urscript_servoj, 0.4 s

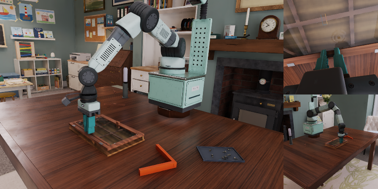R joints -16 65 -26 84 39 39 155, 553 -30 47, 1 0 -100, 2 100 0, 17. Camera 949 649 395, -70 -67 -25, -70 71 3
servoj([-0.2872, 1.1395, -0.4517, 1.4722, 0.6740, 0.6797, 2.6982])
rq_move(210)

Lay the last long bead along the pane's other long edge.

servoj([-0.2895, 1.1472, -0.4524, 1.4600, 0.6734, 0.6854, 2.7051])
rq_move(255)
